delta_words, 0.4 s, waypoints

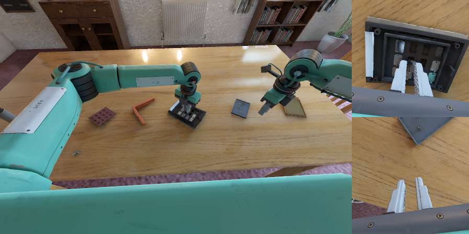R 364 438 347, 0 100 0, 82 0 57, 18. L 52 530 431, 0 100 0, 82 -1 -58, 14. Base. Head -3 54. Camera 570, 0 81 58, 100 0 0

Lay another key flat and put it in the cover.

R away 1 L down 8 near 1 ccw 1 close 3 B500500500
